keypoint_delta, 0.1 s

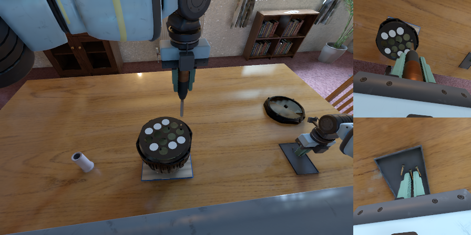R 556 616 325, 0 100 -1, 100 0 5, 8. L 18 266 351, 0 100 1, 99 0 12, 31. Base. Camera 631, 0 75 66, 100 0 0

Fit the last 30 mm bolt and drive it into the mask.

R500502500508500500492500500 L500499500471501497530501504 B500500500
